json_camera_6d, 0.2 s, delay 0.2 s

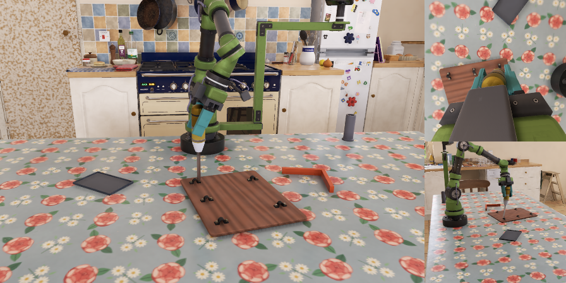R -45 -37 928, -42 87 24, -31 -39 87, 41. Camera 433, 1 -95 -31
{"arm": {"position": [-0.045, -0.037, 0.928], "rotation": [-0.853, -0.290, -0.435, -0.310, -0.389, 0.867], "gripper": 0.041}}

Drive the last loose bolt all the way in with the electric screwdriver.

{"arm": {"position": [-0.044, -0.036, 0.928], "rotation": [-0.853, -0.289, -0.435, -0.310, -0.390, 0.867], "gripper": 0.001}}
